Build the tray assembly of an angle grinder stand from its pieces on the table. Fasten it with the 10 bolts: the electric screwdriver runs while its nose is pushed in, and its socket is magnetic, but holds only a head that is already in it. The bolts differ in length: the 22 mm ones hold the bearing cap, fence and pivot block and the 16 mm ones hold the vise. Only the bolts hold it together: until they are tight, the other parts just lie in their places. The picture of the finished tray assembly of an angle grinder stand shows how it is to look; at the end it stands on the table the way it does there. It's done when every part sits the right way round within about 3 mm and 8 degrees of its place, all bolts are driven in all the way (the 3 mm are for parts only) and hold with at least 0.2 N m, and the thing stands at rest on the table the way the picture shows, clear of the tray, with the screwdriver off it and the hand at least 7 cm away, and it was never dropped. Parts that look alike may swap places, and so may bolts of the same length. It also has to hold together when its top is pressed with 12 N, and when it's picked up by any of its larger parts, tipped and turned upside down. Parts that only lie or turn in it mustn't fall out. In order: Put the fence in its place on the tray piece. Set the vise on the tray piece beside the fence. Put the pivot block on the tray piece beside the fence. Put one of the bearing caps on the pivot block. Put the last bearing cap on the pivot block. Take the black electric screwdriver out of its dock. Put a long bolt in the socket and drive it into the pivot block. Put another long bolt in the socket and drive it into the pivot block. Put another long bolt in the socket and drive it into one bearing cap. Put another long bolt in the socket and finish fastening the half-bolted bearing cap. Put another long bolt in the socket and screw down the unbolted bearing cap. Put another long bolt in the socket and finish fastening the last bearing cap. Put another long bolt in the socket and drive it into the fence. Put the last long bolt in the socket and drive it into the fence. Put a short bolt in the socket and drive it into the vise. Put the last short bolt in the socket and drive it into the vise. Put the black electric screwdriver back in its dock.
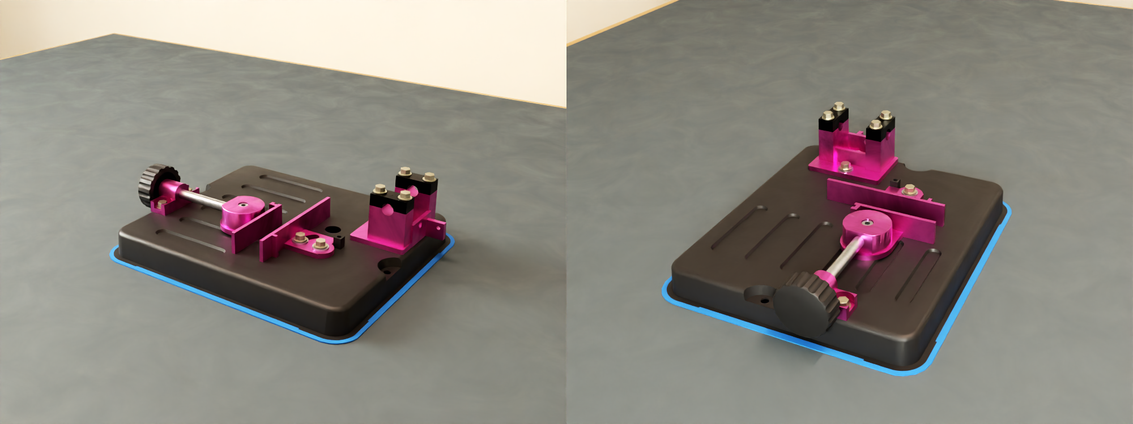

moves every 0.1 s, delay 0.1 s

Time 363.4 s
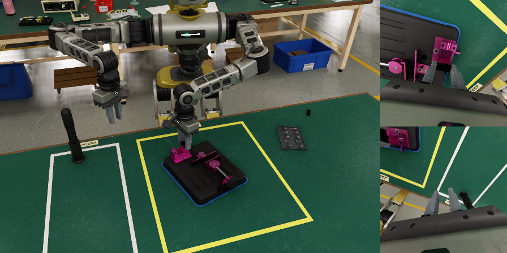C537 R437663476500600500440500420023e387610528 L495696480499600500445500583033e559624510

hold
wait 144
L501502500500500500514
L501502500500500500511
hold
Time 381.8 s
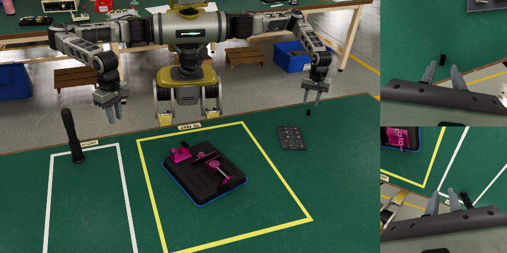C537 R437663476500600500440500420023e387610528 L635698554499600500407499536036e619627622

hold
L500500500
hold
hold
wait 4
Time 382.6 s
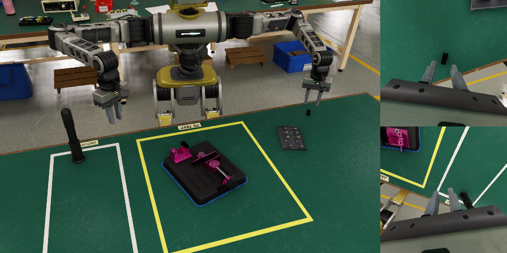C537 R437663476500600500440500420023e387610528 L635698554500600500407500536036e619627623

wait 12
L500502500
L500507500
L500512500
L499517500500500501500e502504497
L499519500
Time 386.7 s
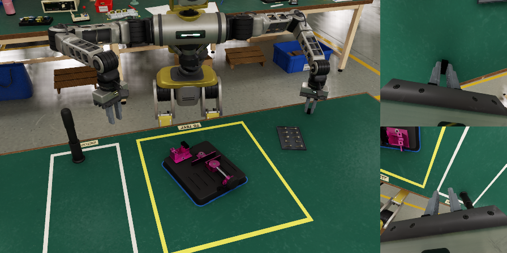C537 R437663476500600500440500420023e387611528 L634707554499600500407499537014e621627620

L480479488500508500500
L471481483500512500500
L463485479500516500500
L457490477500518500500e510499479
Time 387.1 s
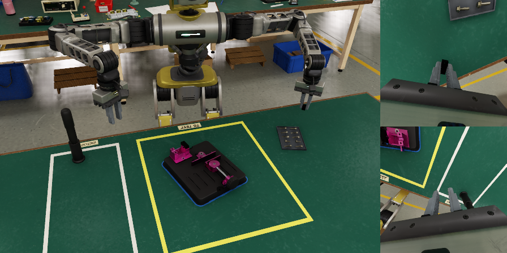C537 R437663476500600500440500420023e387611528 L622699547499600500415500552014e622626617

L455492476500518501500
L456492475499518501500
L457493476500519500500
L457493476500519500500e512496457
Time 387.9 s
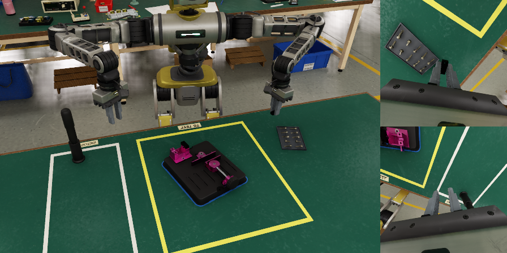C537 R437663476500600500440500420023e387610528 L583692527499600499456500590014e630621580

L455496475500519500500
L456495475500519501500e485489440
L455495475500519501500
L453497475499519501500e473491444
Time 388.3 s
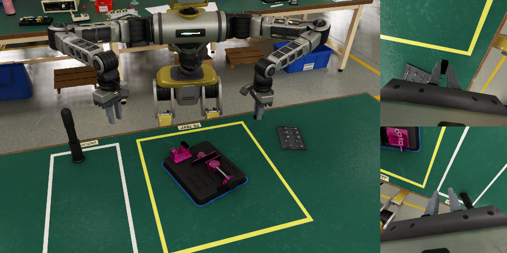C537 R437663476500600500440500420023e387609528 L564690516499600500484500599014e623617553

L454498475499519500500
L456495475499519500500
L456495476500519500500
L456498476500519500500
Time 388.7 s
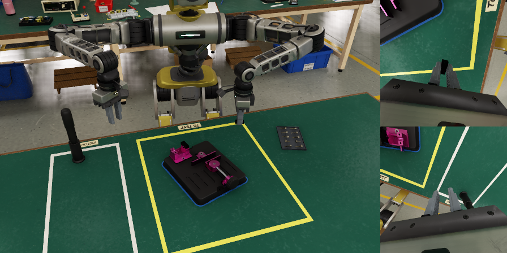C537 R437663476500600500440500420023e387611528 L544689506500600500512500599014e608615532

L456498475500519501500
L456498476499519501500
L455499475499519500500
L455499473499519500500e455500475
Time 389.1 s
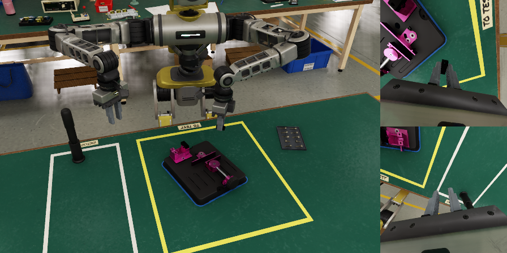C537 R437663476500600500440500420023e387611528 L524688495500600500540500592014e590616519

L456500473500519500500
L457500474499519501500
L456502475499519501500
L455501475499519500500
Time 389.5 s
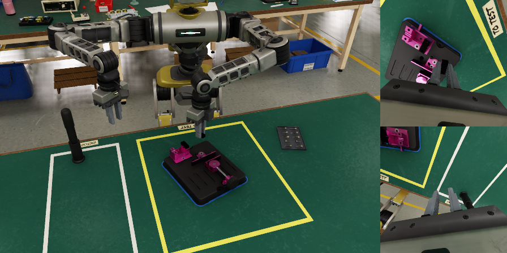C537 R437663476500600500440500420023e387610528 L505688484499600500565500576014e570618511

L458502478500518500500
L463503480500516500500
L471503483499512500500
L479503487499509500500
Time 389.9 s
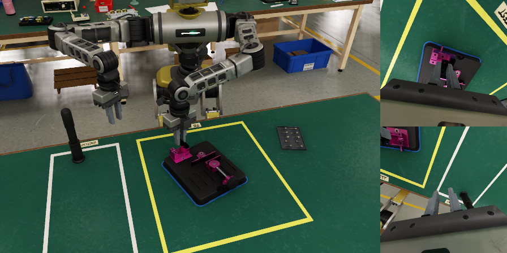C537 R437663476500600500440500420023e387610528 L488690476500600501581499559014e550621510

L489502492499505500500
hold
L500500499
hold
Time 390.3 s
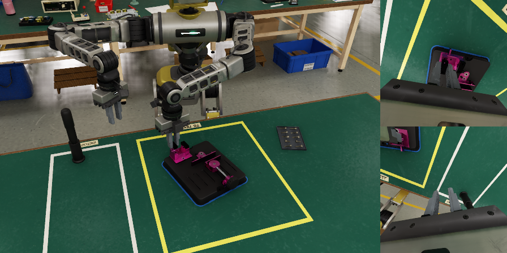C537 R437663476500600500440500420023e387610528 L485690474500600500583500555014e546622510

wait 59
L500501500
L501505500501501500500
L501508500
L500509500
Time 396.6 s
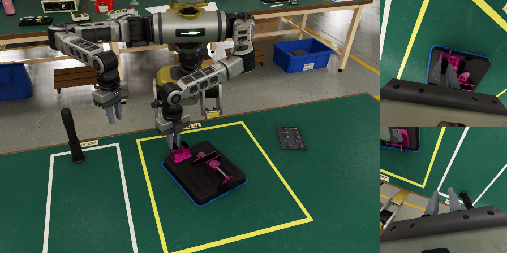C537 R437663476500600500440500420023e387610528 L486692474500600501584499555014e546624510

L500508500
L500507500
L500505500
L500504500
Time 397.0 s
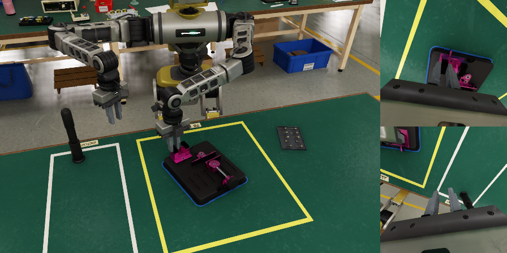C537 R437663476500600500440500420023e387610528 L486695474500600501584499555014e546625511

hold
L500501500
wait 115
R498499500500501500500 L500501500500500500514
R492495501500504500500 L500501500500500500510
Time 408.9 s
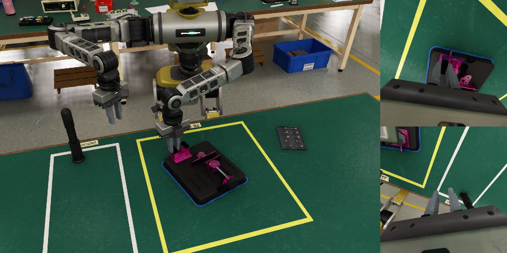C537 R437663476500600500440500420023e387610528 L486695474500600501584499555024e546625511

R485489501500507500529 L500500500
R476483502500511500500 L500494499
R469479503500514500500 L502489500
R462479504500517500500 L509485501
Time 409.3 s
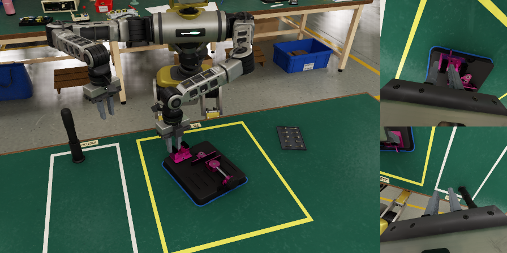C537 R427656477500600500428500430023e383609533 L486693474500600501584500555024e546624511

R458482504500519500500 L518483503
R456486503500520500500 L529483505
R456491503500519501500 L539486507
R457496504500518501500 L547490508
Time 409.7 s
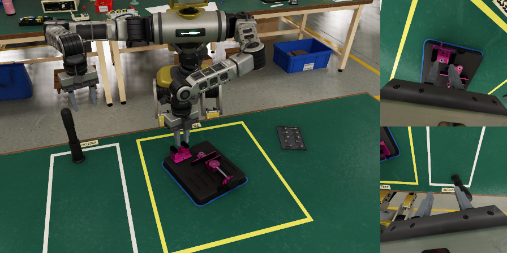C537 R408650478500600500411500454052e378611542 L498686476500600501584500555024e560619510

R462499505500517500500 L550493509
R471501504500513500500 L552493509
R480502502500509501500 L554493509
R490502500 L554494508
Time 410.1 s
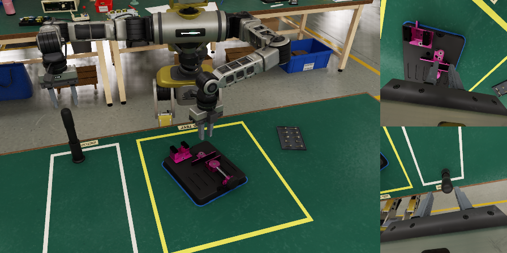C537 R395650480500600500404500472052e375613548 L520683479500600500584500555024e582616515

L553495508
R500500500500500500500 L552494508
L552493508e538493527
Re500497501 L553494508
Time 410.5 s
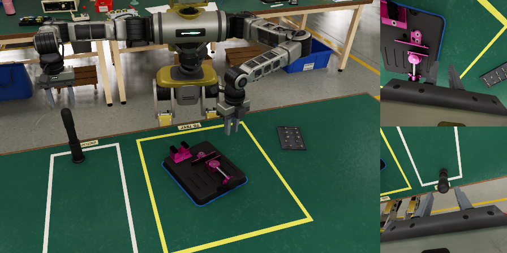C537 R394650480500600500404500474052e375613548 L543680483500600500584500555024e600614525

L553495508
L552494509500500500500
L550495510
L547494509
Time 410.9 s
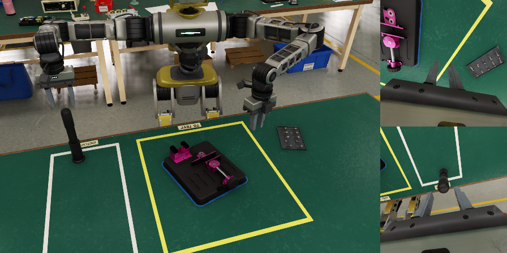C537 R394650480500600500404500473052e375612548 L565678486499600500584500555024e614613539

L542495507
L533496506
L522498505
L511499503
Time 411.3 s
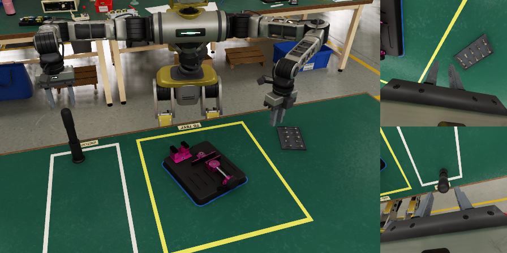C537 R394650480500600500404500473052e375612548 L580676489499600500584500555024e620614548

hold
hold
hold
hold
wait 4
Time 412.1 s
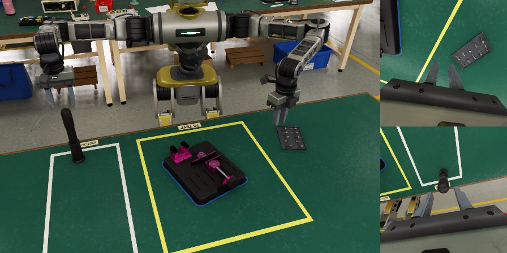C537 R394650480500600500404500473052e375612548 L581676489500600501584500555024e621614549

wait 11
R500502500
R500507500
R500514500
R500520500
R501525500
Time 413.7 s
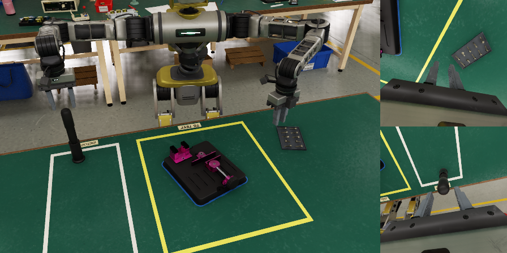C537 R394655480500600500404500473052e375613548 L581676489500600501584500555024e621614549

R500528500
R499528500
R500525500
R500521500
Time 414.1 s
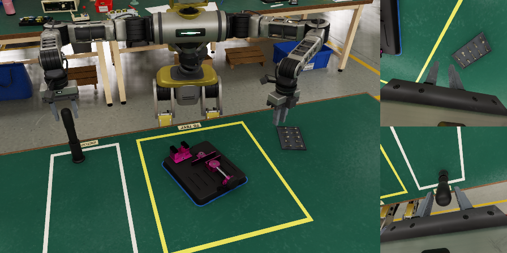C537 R394666480500600500404500473052e375616549 L581676489500600501584500555024e621614549

R500517500
R500513500
R500509499
R500506500
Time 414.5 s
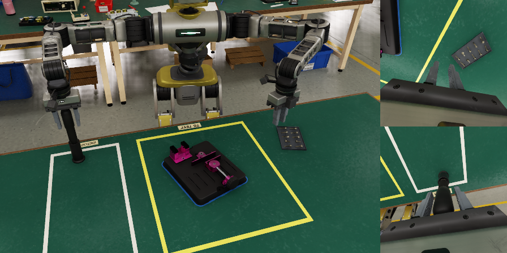C537 R394673480500600500404500473052e375617549 L581676489500600501584500555024e621614549

R500503500
hold
hold
R500499500500500500460
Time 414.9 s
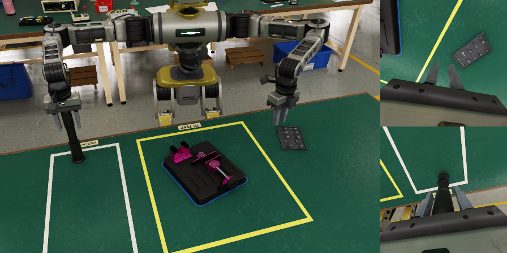C537 R394674480500600500404500473052e374617549 L581676489500600501584500555024e621614549

R500499500500500500460
R500500500500500500460
R500500500500500500490
R500500500500500500490
R500500500500500500490
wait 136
R500499499
R499495499
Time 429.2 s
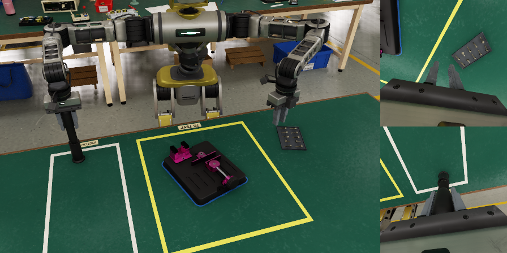C537 R394674480500600500404500473035e375617549 L581676489500600501584500555024e621614549

R499488499
R500478500 L500500500
R501469501
R501461501
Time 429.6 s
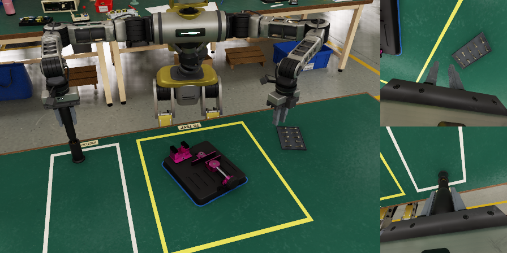C537 R394666480500600500404500473035e375616549 L581676489500600501584500555024e621614549

R501458501
R501458501
R500462500
R500469500e503489496
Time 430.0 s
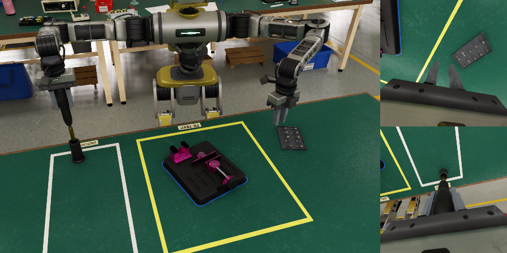C537 R394649480500600500404500473035e376613547 L581676489500600501584500555024e621614549

R500478500
R500489500
R500497500
hold
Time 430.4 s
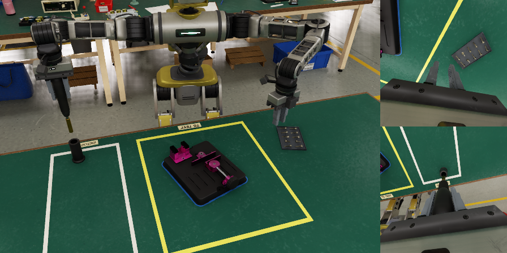C537 R394643480500600500404500473035e376610547 L581676489500600501584500555024e621614549

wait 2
B500500501
R502499498 L502500501500499500500 B500500507
R508499493500498500500 L507500506500498500500 B500500520
R517498487500496501500 L514500512500496500500 B500500535
R524498483500495501500 L519501517499495500500 B500500548
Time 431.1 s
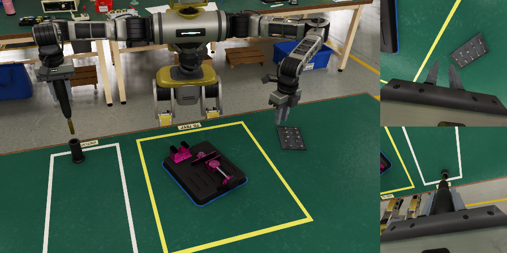C537 R401643474500600500405500468035e381609537 L587676494500600501580500560024e624614559

R526499482499494500500 L519501519500494500500 B500500558
R524499485499494500500 L516500518500495500500 B500500566
R520499489500496500500 L512499515500496500500 B500500571
R515498493500497500500 L508499512500497500500 B500500573
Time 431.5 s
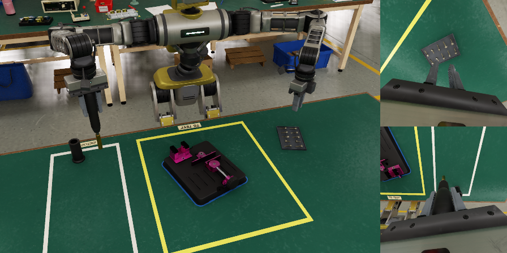C537 R435643453500600500417500444035e400607508 L609676520500600500562500578024e630616594

R509498497 L504500508500498500500 B500500572
L501500503 B500500568
R496499501 L499500497 B500500561
R488499502500502500500 L496500491500502500500 B500500551
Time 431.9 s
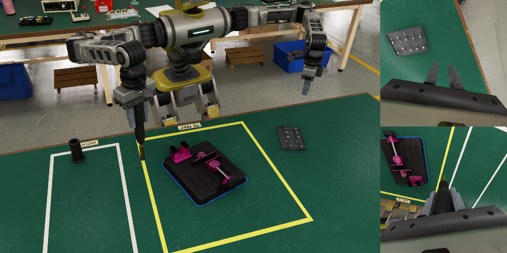C537 R469643442500600500432500426035e421606489 L623676548500600500542500591024e626616622

R480499503500504500500 L494500485500504500500 B500500539
R475499504500505499500 L493500479500505500500 B500500525
R471499505500506499500 L492500475500506500500 B500500511
R469499505500506500500 L492500475500506500500e503494473
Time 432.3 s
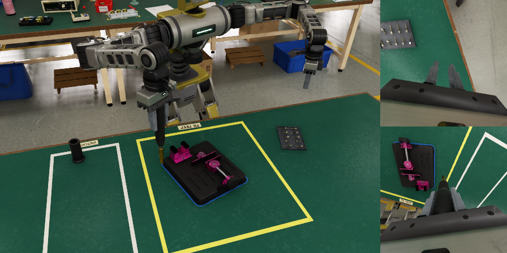C537 R476643441500600500436500423035e422609486 L625676553500600500538500593024e625615624

R474499505500505500500 L493500479500505500500
R484499503 L496499487
R493498502 L498500494500501500500
R497498501
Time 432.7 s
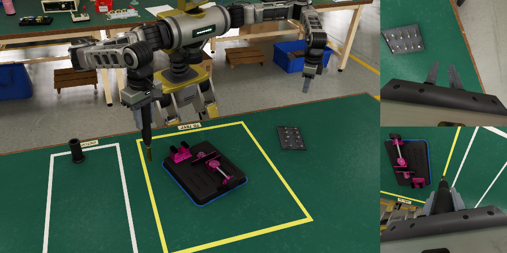C537 R466643442500600500431500428035e417611490 L622676546500600500543500590024e625613617

R499499500
R500499500500501500500 L500500500
hold
hold
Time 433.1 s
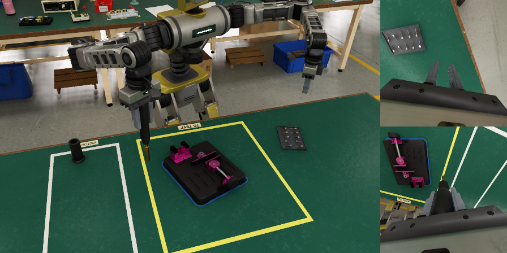C537 R466643443500600500431500428035e417611490 L622676545500600500543500590024e625613617

hold
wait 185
L499501498500499500500
L495505493500497500500
L491510487500495500488
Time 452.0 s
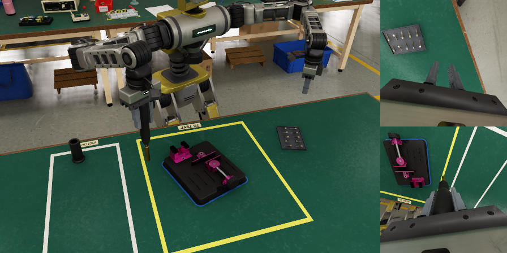C537 R466643443500600500431500428035e417611490 L621677544500600500542500591024e626614616

L488514481500492500500
L484518477500489500500
L480520473500488500500
L478521471500487500500
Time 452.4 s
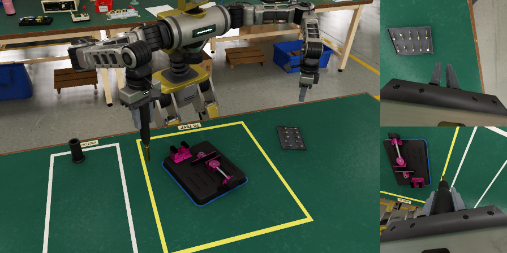C537 R466643443500600500431500428035e417611490 L614684534500600500528500596012e625616604

L478521470500487500500
L479520471500488500500
L480519473499489500500
L482518477499490500500
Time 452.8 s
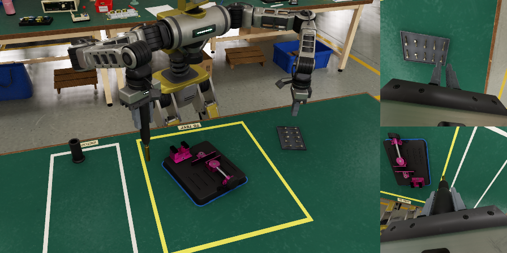C537 R466643443500600500431500428035e417611490 L605693522499600501510499600012e622621590

L486514482500492500500e492504479
L491509488500495500500
hold
L499501500499499500500
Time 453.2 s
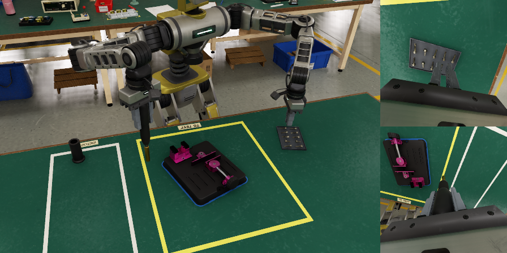C537 R466643443500600500431500428035e417611490 L600698516499600501501499600012e619622583

hold
L500500500
hold
hold
hold
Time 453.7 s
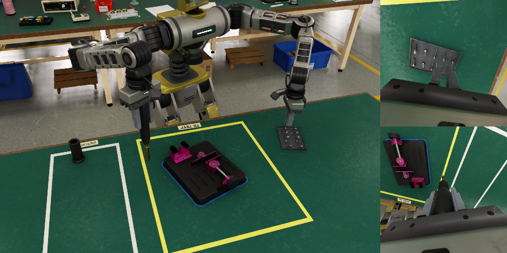C537 R466643443500600500431500428035e417611490 L600698516499600500501500600012e619622583

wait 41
L499503500
L497508501
L495513501
L494517501500501500500
L494519501
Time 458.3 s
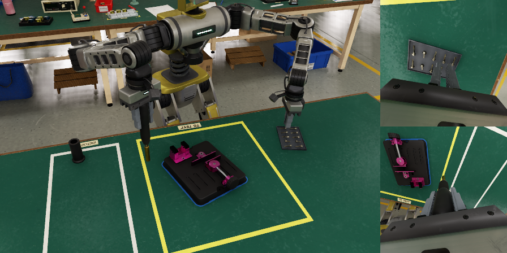C537 R466643443500600500431500428035e417611490 L599702517499600500501500600012e618625582

L496518501
L497515501
L499511501
L500508500
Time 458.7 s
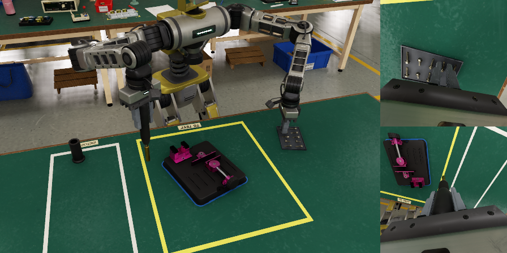C537 R466643443500600500431500428035e417611490 L597709517499600500502500600012e618628581

L500505500
hold
R500499500
L500501500500500500488
hold
